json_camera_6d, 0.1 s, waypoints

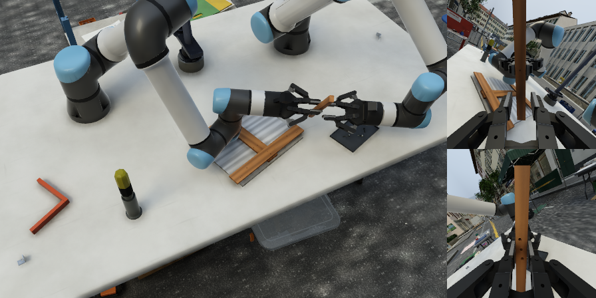R 266 -124 1229, 100 6 3, -6 99 -12, 18. L 328 -117 1273, -100 -6 -3, 6 -99 12, 31. Camera 1073, -1 -62 -78
{"right": {"position": [0.266, -0.124, 1.229], "rotation": [0.041, -0.120, -0.992, -0.059, 0.991, -0.122], "gripper": 0.018}, "left": {"position": [0.328, -0.117, 1.273], "rotation": [0.038, -0.122, -0.992, 0.057, -0.991, 0.124], "gripper": 0.031}}

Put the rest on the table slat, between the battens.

{"right": {"position": [0.266, -0.124, 1.229], "rotation": [0.041, -0.120, -0.992, -0.059, 0.991, -0.122], "gripper": 0.000}, "left": {"position": [0.316, -0.117, 1.271], "rotation": [0.038, -0.122, -0.992, 0.057, -0.991, 0.124], "gripper": 0.031}}
